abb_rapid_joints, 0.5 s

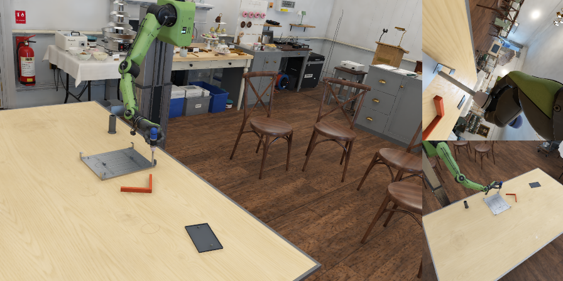R joints -2 34 50 33 -47, 496 -519 907, 74 -65 -20, 66 75 4, 23, tips 16 29 124, 24 67 125, 7 67 124, -11 43 56. Torso joints 871. Base. Camera 1656 -1620 1657, -55 73 -40, 75 65 15
MoveAbsJ [-1.8,33.9,50.2,32.8,-46.9], vmax, fine, tool0;
g_MoveTo 23.3;
Set_thumb [16.3,28.5,123.6];
Set_index [23.9,66.8,125.0];
Set_middle [7.1,66.8,124.4];
Set_ring [-10.6,43.5,55.8];
Set_torso [871.0];
Set_base [0.0,0.0,0.0];

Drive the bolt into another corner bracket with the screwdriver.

MoveAbsJ [-1.9,33.7,47.6,38.8,-48.6], vmax, fine, tool0;
g_MoveTo 8.3;
Set_thumb [17.4,53.6,114.5];
Set_index [22.0,52.6,120.5];
Set_middle [6.0,55.1,120.4];
Set_ring [-10.8,42.7,55.8];
Set_base [0.1,0.0,0.0];
